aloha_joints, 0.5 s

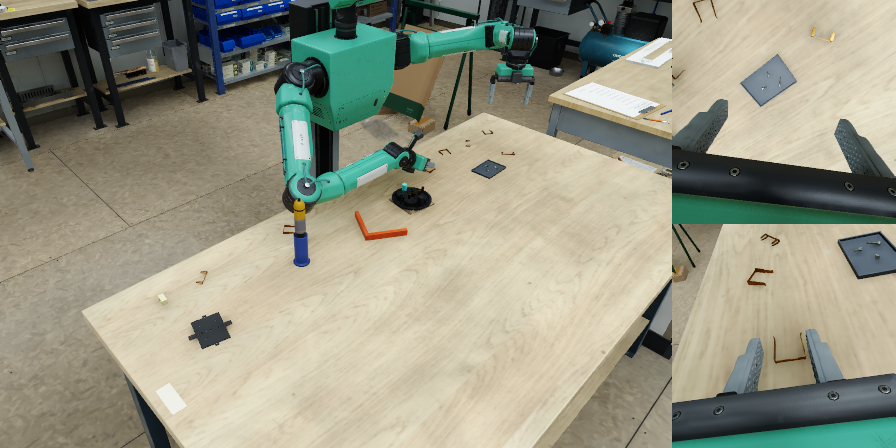R joints 53 34 -85 123 -115 31 -10, 382 93 38, -2 88 -47, 100 3 0, 44. L joints 100 61 -82 110 100 -104 6, 526 326 252, -1 0 -100, 70 71 0, 110. Torso joints 531. Base. Camera 1357 -1278 960, -59 56 -59, 69 73 0
[1.745, 1.059, -1.435, 1.912, 1.749, -1.808, 0.101, 1.00, 0.931, 0.602, -1.479, 2.152, -2.016, 0.548, -0.167, 0.40, 0.531, 0.000, 0.000, 0.000]

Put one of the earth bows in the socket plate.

[1.745, 1.059, -1.435, 1.912, 1.748, -1.808, 0.101, 1.00, 0.919, 0.604, -1.491, 2.132, -2.007, 0.528, -0.198, 0.40, 0.531, 0.000, 0.000, 0.000]
